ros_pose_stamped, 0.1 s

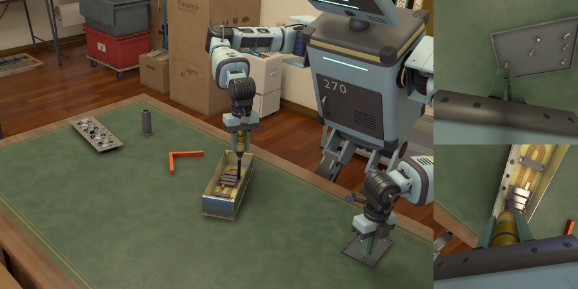R 510 -141 149, 1 4 -100, 89 -46 0, 32. L 534 368 40, 0 0 -100, -95 32 0, 8. Base. Camera 1550 775 918, -62 -62 -48, -71 70 2
right_pose: {position: {x: 0.5098, y: -0.1411, z: 0.1489}, orientation: {x: -0.854, y: -0.519, z: -0.016, w: 0.012}}
right_gripper: {position: 0.0324}
left_pose: {position: {x: 0.5339, y: 0.3679, z: 0.0397}, orientation: {x: 0.581, y: -0.814, z: 0.001, w: 0.002}}
left_gripper: {position: 0.0077}
base: {forward: 0.0000, left: 0.0000, turn_left: 0.000}

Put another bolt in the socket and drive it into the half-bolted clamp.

right_pose: {position: {x: 0.5098, y: -0.1408, z: 0.1489}, orientation: {x: -0.855, y: -0.519, z: -0.015, w: 0.008}}
right_gripper: {position: 0.0004}
left_pose: {position: {x: 0.5339, y: 0.3677, z: 0.0399}, orientation: {x: 0.581, y: -0.814, z: 0.000, w: 0.002}}
left_gripper: {position: 0.0177}
base: {forward: 0.0000, left: -0.0002, turn_left: 0.000}
